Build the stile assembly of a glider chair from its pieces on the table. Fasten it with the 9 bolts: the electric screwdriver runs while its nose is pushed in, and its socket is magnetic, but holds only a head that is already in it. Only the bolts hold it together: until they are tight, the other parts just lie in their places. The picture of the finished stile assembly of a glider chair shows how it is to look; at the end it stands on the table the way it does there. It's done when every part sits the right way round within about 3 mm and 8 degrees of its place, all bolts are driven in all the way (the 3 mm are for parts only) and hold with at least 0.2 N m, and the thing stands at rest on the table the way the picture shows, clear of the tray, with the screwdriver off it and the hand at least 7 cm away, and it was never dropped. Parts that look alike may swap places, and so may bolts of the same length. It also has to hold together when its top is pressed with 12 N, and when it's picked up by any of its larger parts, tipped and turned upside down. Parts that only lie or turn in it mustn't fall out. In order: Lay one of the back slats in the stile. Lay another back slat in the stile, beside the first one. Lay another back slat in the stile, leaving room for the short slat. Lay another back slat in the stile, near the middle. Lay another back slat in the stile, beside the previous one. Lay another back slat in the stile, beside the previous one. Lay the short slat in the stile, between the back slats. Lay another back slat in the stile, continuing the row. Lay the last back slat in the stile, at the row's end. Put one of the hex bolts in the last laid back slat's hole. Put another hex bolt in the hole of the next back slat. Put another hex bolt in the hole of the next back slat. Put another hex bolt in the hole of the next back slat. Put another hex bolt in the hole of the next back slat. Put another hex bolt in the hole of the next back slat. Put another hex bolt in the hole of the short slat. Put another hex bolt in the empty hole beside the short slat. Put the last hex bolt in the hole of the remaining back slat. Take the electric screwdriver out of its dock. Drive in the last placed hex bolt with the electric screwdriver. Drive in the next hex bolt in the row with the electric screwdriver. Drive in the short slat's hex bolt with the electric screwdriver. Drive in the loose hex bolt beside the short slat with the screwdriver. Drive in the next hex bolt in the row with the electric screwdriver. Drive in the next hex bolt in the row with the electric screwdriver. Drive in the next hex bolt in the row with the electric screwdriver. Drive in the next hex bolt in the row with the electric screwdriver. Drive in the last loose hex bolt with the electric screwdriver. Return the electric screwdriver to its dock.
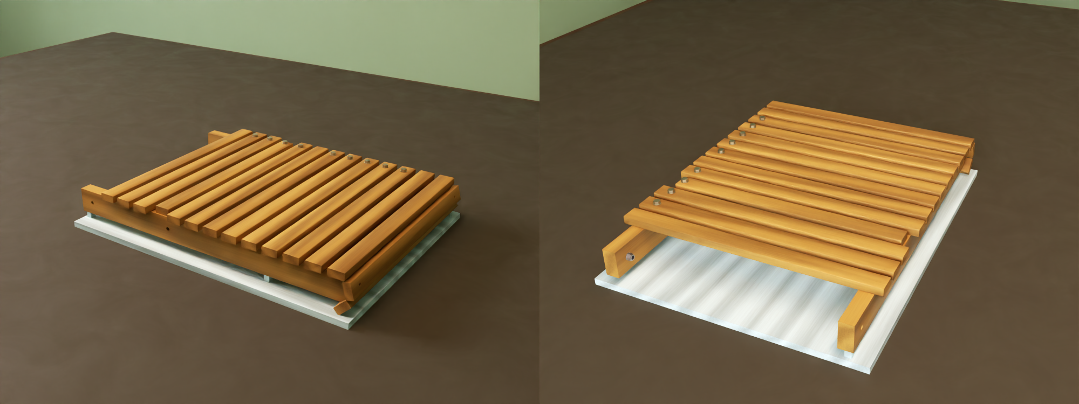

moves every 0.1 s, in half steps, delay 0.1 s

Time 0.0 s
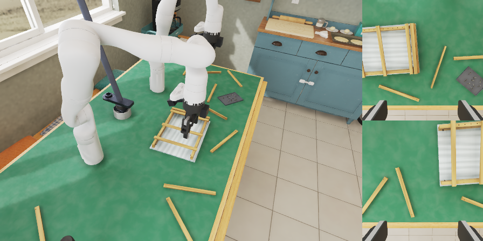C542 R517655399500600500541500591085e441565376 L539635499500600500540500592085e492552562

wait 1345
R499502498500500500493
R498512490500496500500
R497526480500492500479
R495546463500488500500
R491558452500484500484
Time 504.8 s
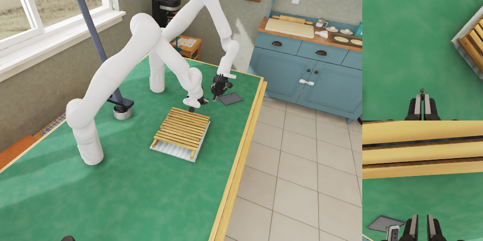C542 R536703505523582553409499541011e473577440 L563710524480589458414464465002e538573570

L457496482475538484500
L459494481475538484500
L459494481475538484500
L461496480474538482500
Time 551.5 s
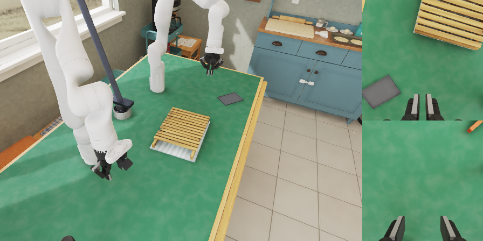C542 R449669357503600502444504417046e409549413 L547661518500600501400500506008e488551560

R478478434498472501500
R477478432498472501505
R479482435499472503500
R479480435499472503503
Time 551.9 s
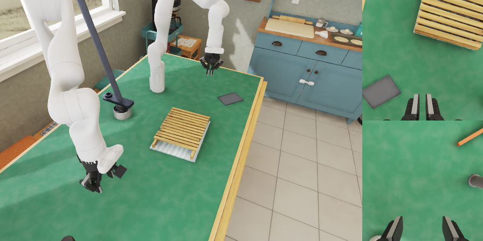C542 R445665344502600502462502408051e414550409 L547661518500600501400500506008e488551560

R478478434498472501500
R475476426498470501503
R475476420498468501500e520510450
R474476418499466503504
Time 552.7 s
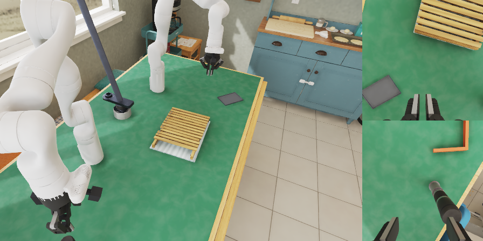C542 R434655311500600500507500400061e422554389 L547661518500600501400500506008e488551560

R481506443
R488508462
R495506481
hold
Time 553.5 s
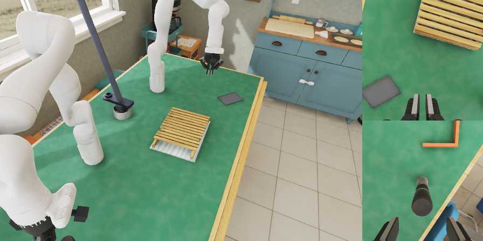C542 R430656300500600500511500401061e424559377 L547661518500600501400500506008e488551560

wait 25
R503510501
R504526501
R509548501
R507560502
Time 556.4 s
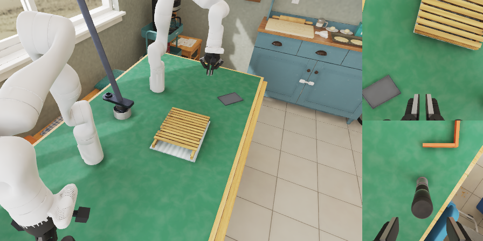C542 R431658300500600500511500401061e424559377 L547661518500600501400500506008e488551560

R505564502
R503560501498500501500
R500550500
R500532500500500500460
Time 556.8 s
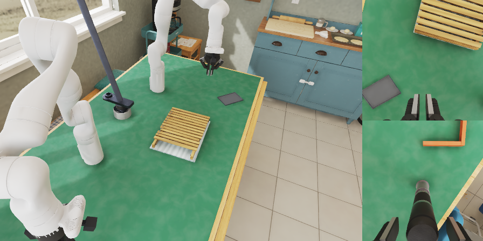C542 R432670300500600500511500401061e426561373 L547661518500600501400500506008e488551560

R500516500500500500460
R500506500500500500460
R500500500497500499460
R500500500497500499490
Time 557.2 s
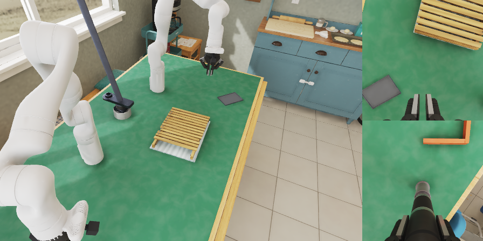C542 R432676300500600501511501401035e427562372 L547661518500600501400500506008e488551560

R500500500500500500490
R502500499500500500490
hold
hold
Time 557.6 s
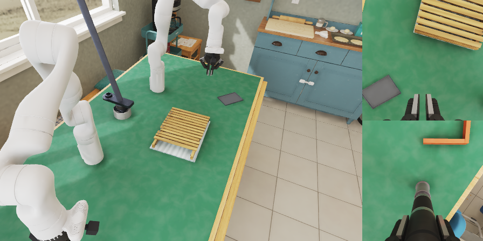C542 R432676300500600500511500401035e427562372 L547661518500600501400500506008e488551560

hold
hold
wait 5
Re466496495
hold
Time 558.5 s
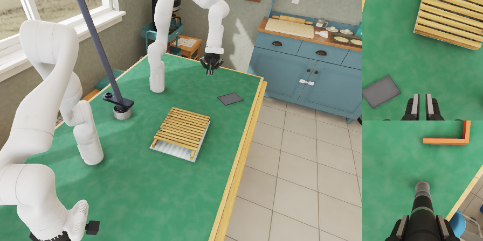C542 R432676300500600500511500401035e427562372 L547661518500600501400500506008e488551560

hold
R499500498
hold
hold
hold
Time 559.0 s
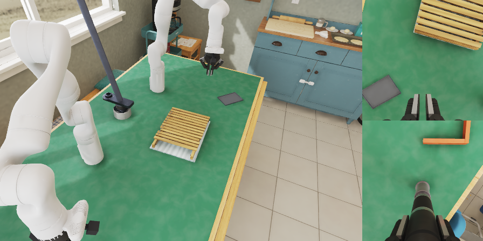C542 R432676300500600500511500401035e423561371 L547661518500600501400500506008e488551560

hold
hold
hold
hold
hold
hold
hold
hold
R500500500
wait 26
R502486499 L492506490499508504500
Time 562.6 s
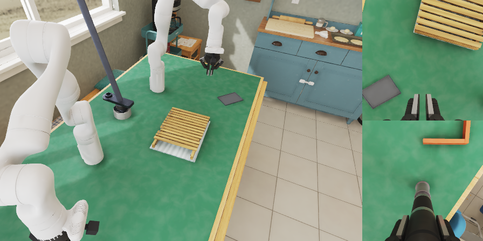C542 R432676300500600500511500401035e423561371 L547661518500600501400500506008e488551560

R502466499 L482514479502522510500
R502434499 L465526462502538516500
R499410498 L451534448500554523500
R499404496 L443542438500564528500
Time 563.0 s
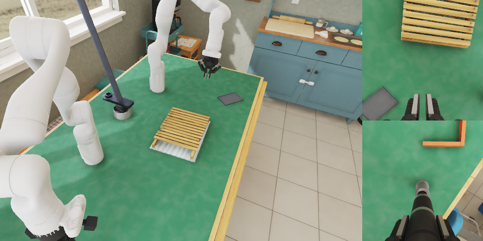C542 R432667300500600500511500401035e422560374 L542664512492600502404492526008e492552557

R499404496 L442542434496566531503e567528446
R499408504 L439542431491568533503
R504410516500498500500 L439544431486566533503
R514438544500490500500 L436544430485566533503
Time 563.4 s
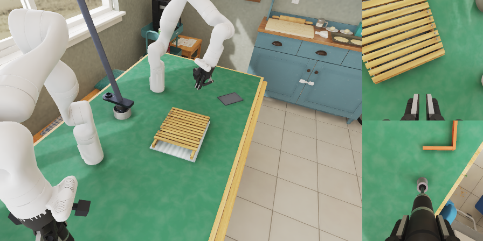C542 R432648301500600500511500401035e420558378 L529673498472596507431475568011e506557547

R526474578500482500500 L437544432481564535497
R535498600500476500500 L437544432477562536500
R534498605500476500500 L437544432475560537495
R534498605501476502500 L435544432471558536500
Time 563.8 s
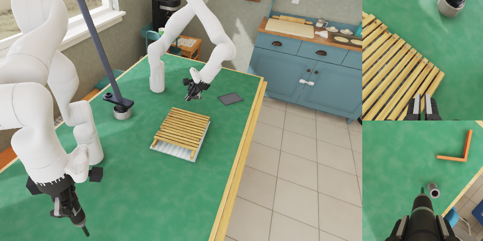C542 R438643317500600499525499403035e416553391 L516683484453588511477476594004e522568536

R535498607501476502500 L437544433467556538500
R537498606502476499500 L443546438467552538500
R533500603502478499500 L449550442468548535500
R535498600502478499500 L461556459475534526500
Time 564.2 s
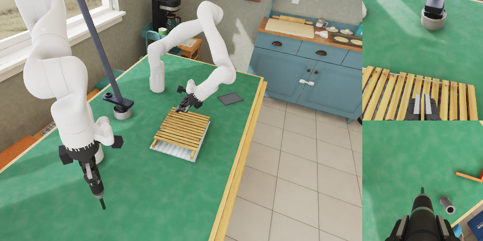C542 R445643339500600499541499409035e409550407 L503692470437576516521497598004e538586523

R535496602500476500500 L475560477484518514500
R534496605500476500500 L488554490491506505500
R532502605502476499500 L494542496
R532502605502476499500 L501524497
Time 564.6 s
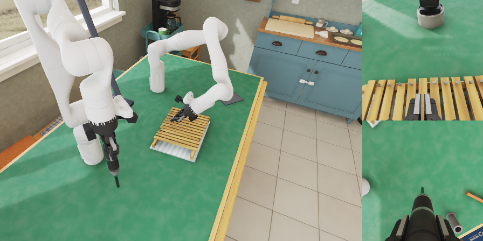C542 R453643361500600499556499417035e401549419 L498704465431571517533510594004e545601516

R534502605502476499500 L502510499
R537500606500478500500
R537500606500478500500
R537500606502476499500
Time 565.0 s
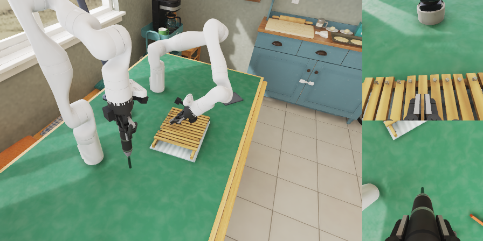C542 R460644383500600499569499428035e394550424 L498706465431571516533510594004e546603515

R535498602502476499500
R533496601502476499500 L500500500
R531496602502476499500
R531498603503476501500
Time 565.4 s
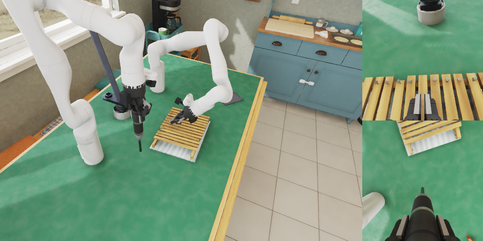C542 R467644405500600499581499441035e391550424 L499706465432571516533510594004e546603515

R533500603500476500500
R531500603500478500500
R531500603502478499500
R532508599502478499500
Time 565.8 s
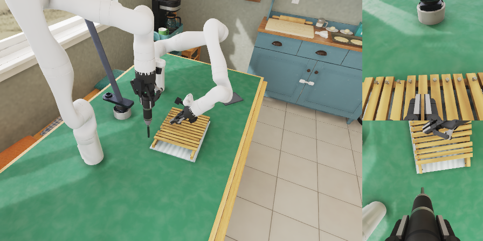C542 R473644424500600499588500453035e396550419 L499706465432571516533510594004e546603515

R530522589502480499500
R520542561502486499500
R511554530
R502554506502498499500
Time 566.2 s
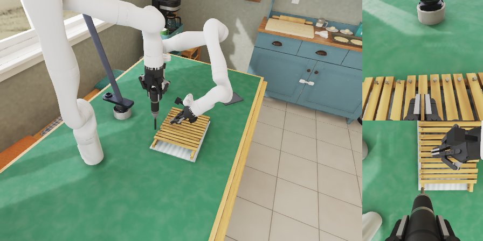C542 R479651443500600499594500466035e408549414 L499706465432571516533510594004e546603515

R499544498
R499526496
hold
R501498497
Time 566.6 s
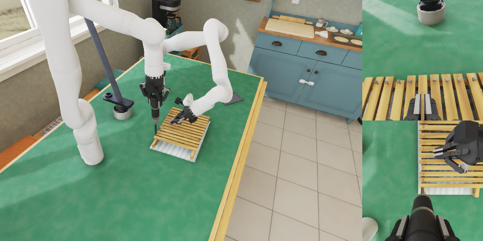C542 R479659443500600500594500467035e412549413 L499706465432571516533510594004e546603515

hold
hold
hold
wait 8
L500508500501500502500
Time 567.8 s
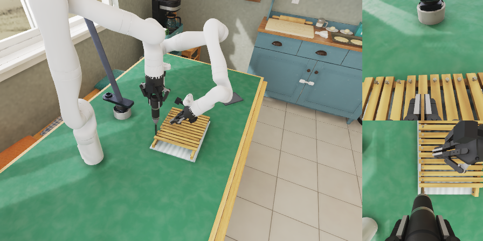C542 R479659443500600500594500467035e412549413 L499706465432571516533510594004e546603515

L499520498
L499524498
L499516498
L502510499
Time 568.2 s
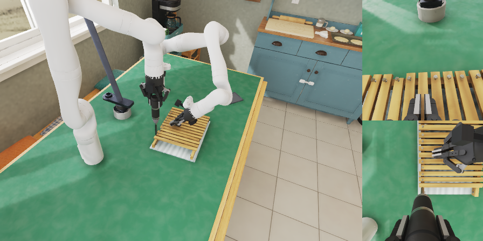C542 R479659443500600500594500467035e412549413 L498709465431570517533510594004e547605514

hold
hold
hold
hold
hold
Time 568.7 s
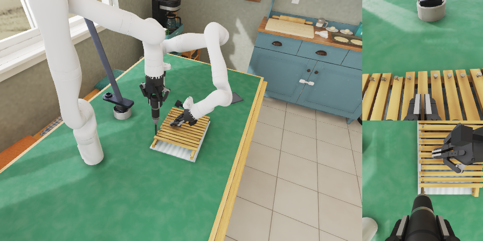C542 R479659443500600500594500467035e412549413 L498710465431570517533510594004e547606514

L500506500
L500508500
L500510500
L500512500
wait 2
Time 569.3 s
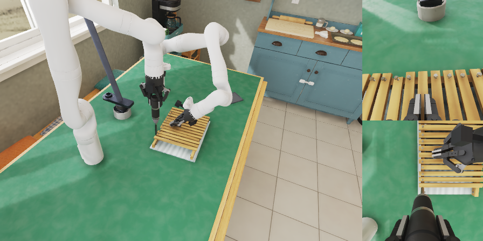C542 R479659443500600500594500467035e412549413 L498710465431570517533510594004e547606514

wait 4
Le519518512
hold
hold
hold
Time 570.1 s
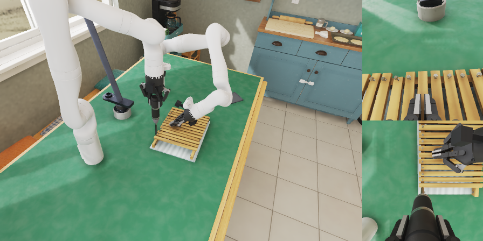C542 R479659443500600500594500467035e412549413 L498710465431570517533510594004e549608515

hold
hold
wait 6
R500498500
R501510502
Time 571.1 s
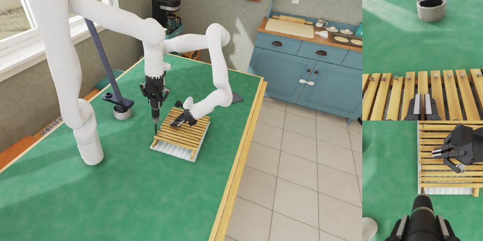C542 R479659443500600500594500467035e412549413 L498710465431570517533510594004e549608515

R502524506
R502528506
R501522504
R501516502
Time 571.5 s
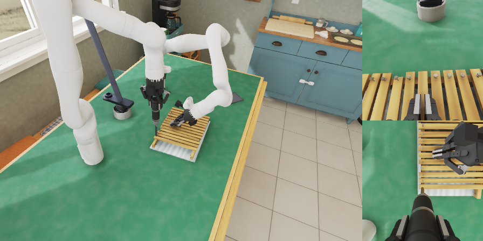C542 R480664443500600500594500467035e415550412 L498710465431570517533510594004e549608515

R501510502
hold
hold
hold
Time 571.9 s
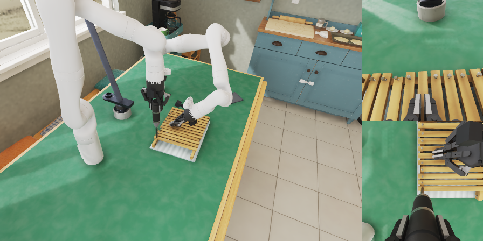C542 R480666444500600500594500467035e417550412 L498710465431570517533510594004e549608515

R499500498
hold
hold
hold
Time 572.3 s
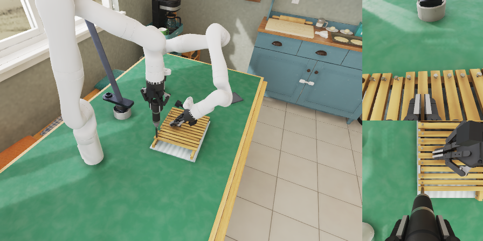C542 R480666444500600500594500467035e417550412 L498710465431570517533510594004e549608515

hold
hold
hold
R500494500
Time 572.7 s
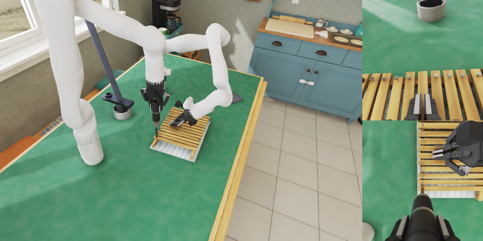C542 R480666444500600500594500467035e417550412 L498710465431570517533510594004e549608515

R500480500
R503472508
R506478517
R505490519
